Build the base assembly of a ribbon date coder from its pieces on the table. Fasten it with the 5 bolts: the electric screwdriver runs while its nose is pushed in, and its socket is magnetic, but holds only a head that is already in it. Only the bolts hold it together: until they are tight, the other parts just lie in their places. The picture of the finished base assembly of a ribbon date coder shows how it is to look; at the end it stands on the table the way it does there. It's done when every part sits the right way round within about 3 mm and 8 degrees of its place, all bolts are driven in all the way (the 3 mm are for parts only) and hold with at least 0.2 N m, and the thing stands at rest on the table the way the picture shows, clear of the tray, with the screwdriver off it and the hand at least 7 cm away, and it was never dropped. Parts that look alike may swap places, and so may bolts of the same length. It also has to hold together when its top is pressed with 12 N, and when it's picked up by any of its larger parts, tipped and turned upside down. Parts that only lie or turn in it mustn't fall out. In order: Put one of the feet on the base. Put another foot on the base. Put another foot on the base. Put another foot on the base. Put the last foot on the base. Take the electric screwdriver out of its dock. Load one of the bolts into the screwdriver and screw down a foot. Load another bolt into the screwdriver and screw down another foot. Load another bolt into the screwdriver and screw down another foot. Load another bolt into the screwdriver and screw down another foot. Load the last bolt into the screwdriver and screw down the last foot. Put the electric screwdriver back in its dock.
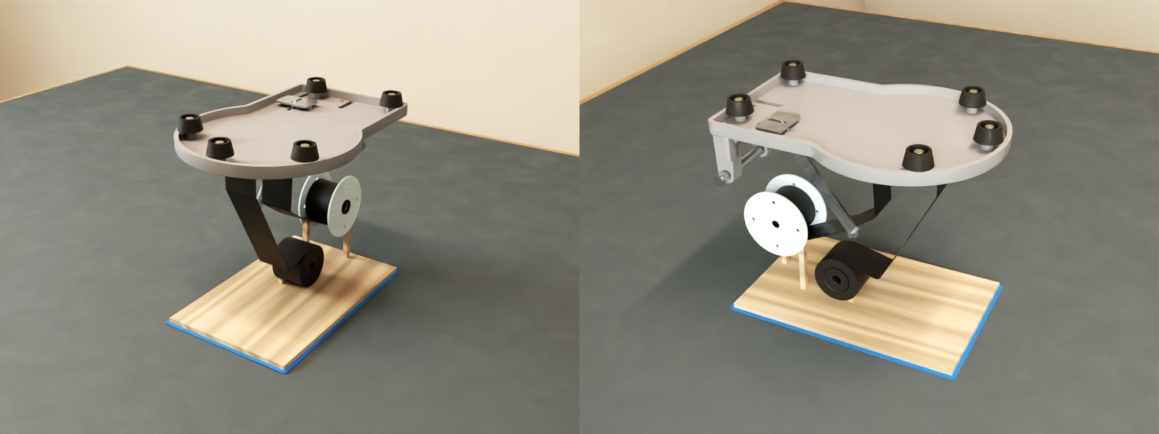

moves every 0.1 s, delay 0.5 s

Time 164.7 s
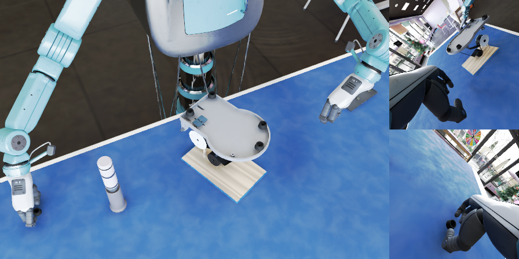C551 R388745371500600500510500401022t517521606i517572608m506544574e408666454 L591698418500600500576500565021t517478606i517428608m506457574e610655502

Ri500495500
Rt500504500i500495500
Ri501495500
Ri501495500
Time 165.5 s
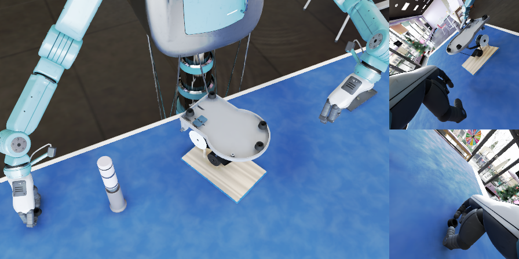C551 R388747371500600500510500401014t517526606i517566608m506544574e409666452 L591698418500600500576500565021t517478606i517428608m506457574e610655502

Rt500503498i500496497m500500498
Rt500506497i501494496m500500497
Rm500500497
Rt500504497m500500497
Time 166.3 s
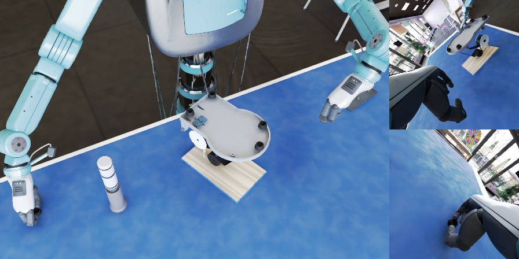C551 R388747371500600500510500401009t518529607i518562609m506544572e409666452 L591698418500600500576500565021t517478606i517428608m506457574e610655502

Rm500500497
Rm500500497
Rm500500497
Rm500501498
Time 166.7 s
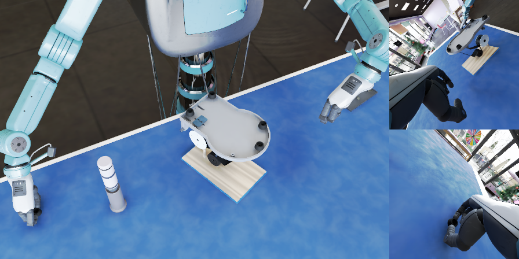C551 R388747371500600500510500401009t518529607i518562609m506544569e409666452 L591698418500600500576500565021t517478606i517428608m506457574e610655502

hold
Rm500501499
hold
Rt499504498
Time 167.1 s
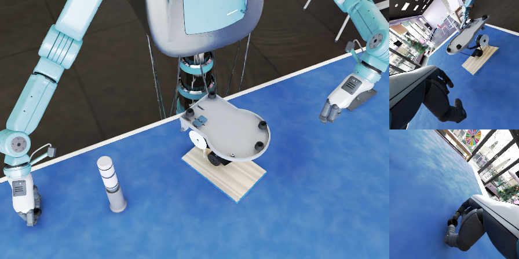C551 R388747371500600500510500401009t518529607i518562609m506544565e409666452 L591698418500600500576500565021t517478606i517428608m506457574e610655502

hold
hold
hold
hold
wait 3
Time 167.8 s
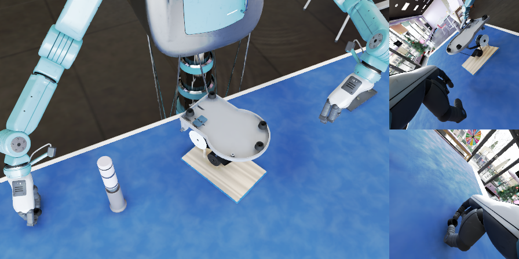C551 R388747371500600500510500401009t518529607i518562609m506545563e409666452 L591698418500600500576500565021t517478606i517428608m506457574e610655502

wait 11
R500500500
R500495500t499504497
R501488500
R503479498
R505472495i502492496
R510464492500499500500
R515458491
R520456491500498499500e491496507
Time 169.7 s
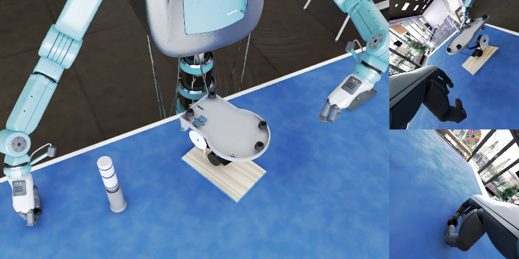C551 R388746371500600500510500401009t517529607i518562609m506545563e409666453 L591698418500600500576500565021t517478606i517428608m506457574e610655502

R522455492500497499500
R526456492500496500500
R531458494500496500500
R534461495500495499500
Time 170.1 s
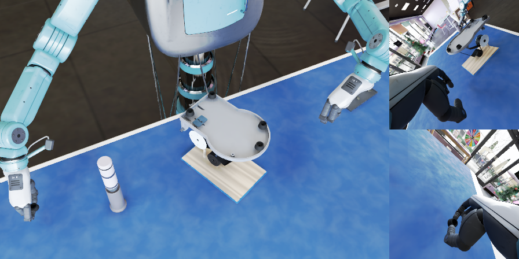C551 R390734369499600500510500401009t517529607i518562609m506545563e404665458 L591698418500600500576500565021t517478606i517428608m506457574e610655502

R536463496500495499500
R538466497501495500500
R539468498501494500500
R541470500500494499500
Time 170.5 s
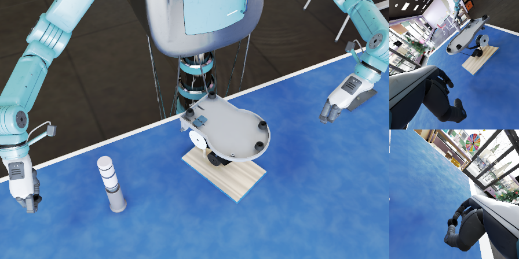C551 R400716365499600500514500401009t517530607i519562609m506545563e400662460 L591698418500600500576500565021t517478606i517428608m506457574e611655502

R542472501500494499500
R544475501500493500500
R545477502500493500500
R547479503500493499500t500503498
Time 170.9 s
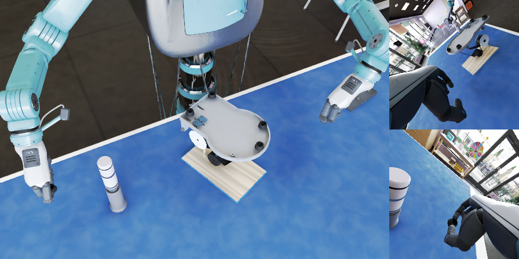C551 R415700364499600500521500402009t517530607i519562609m506545563e399660458 L591698418500600500576499565021t517478606i517428608m506457574e611655502

R548481503500493499500
R549483505500493499500
R548484507500492500500e522503481
R549485507500492500500
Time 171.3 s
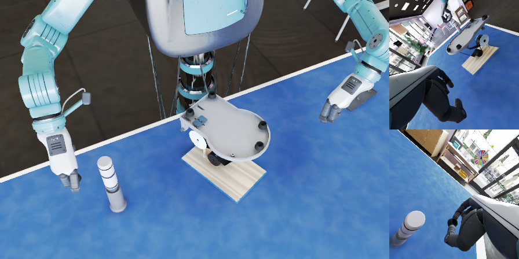C551 R433688363499600500530500405009t517530607i519562609m506545563e401658451 L591698418500600500576499565021t517478606i517428608m506457574e611655502

R550486507500492499500
R551489508501493499500
R551492508501492500500
R552495509500492500500
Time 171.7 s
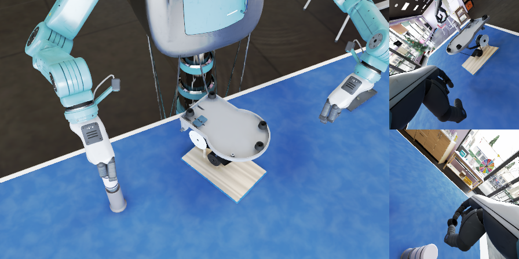C551 R453679365500600499539500408009t517530607i519562609m506545563e407658443 L591698418500600500576499565021t517478606i517428608m506457574e611655502

R551497510500492499500
R550500512500492499500
R549503513500492499500
R548509514500492500500
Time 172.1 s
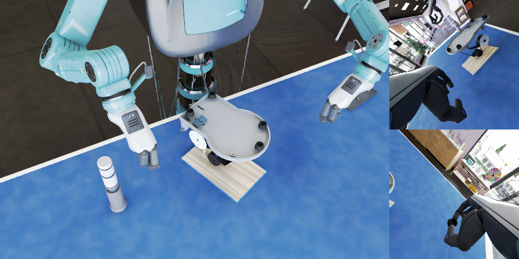C551 R471674367500600499548500412009t517530607i519562609m506545563e418659435 L591698418500600500576499565021t517478606i517428608m506457574e611655502

R547514516500492500500
R542521519499493499500
R536527522499494499500
R524531522500495500500
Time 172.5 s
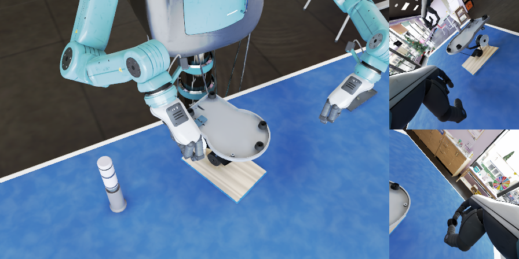C551 R496672371500600500559500419009t517530607i519562609m506545563e432660429 L591698418500600500576499565021t517478606i517428608m506457574e611655502

R512531519500497500500
R503526513
R499519508
R498510504
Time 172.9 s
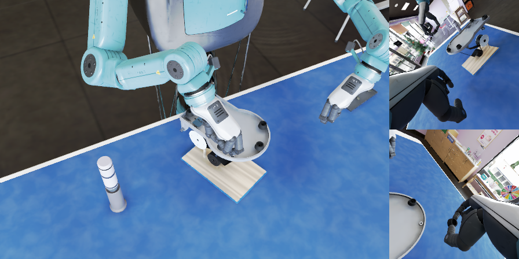C551 R516678378500600500568500427009t517530607i519562609m506545563e444663428 L591698418500600500576499565021t517478606i517428608m506457574e611655502

hold
hold
hold
hold
